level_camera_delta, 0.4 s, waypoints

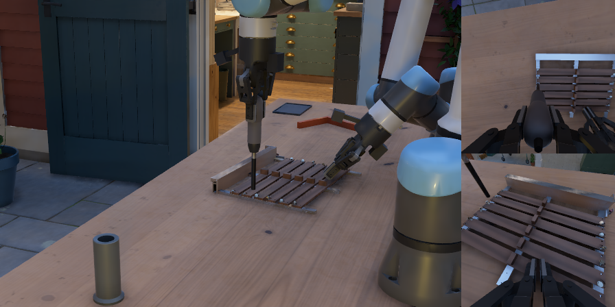R 245 474 1427, -64 76 7, 11 1 99, 6. L 56 308 1320, 0 100 -1, 50 1 87, 34. Camera 513, 0 29 96, 100 -1 0

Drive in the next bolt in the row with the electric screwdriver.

R500505500499500498502 L500499500499500500490
